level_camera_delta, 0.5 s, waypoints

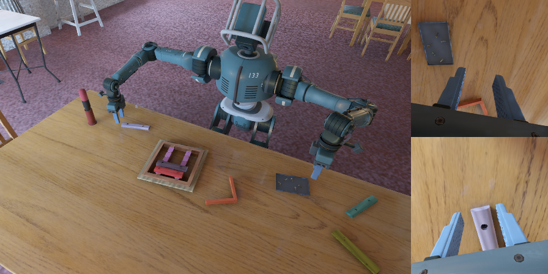R -441 910 1139, 1 100 0, 17 -1 98, 46. L 401 691 598, 0 100 0, -44 0 -90, 39. Base. Camera 1718, 2 67 74, 100 -3 0

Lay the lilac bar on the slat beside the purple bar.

R501535499 B500500500
